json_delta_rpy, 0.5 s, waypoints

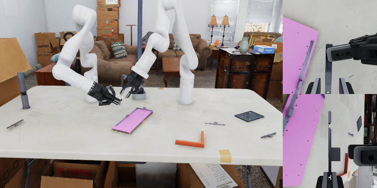R 475 -92 157, -14 84 -52, 0 53 85, 3. L 436 -45 190, 0 -54 -84, -2 -84 54, 26. Camera 1581 92 585, -94 -4 -33, -5 100 0

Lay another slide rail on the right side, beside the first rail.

{"right": {"position": {"x": 0.0, "y": 0.0, "z": 0.1}, "grip": 0.00}, "left": {"position": {"x": -0.1, "y": -10.5, "z": -21.3}, "rotation": {"roll": 0.0, "pitch": -0.8, "yaw": -1.3}}}
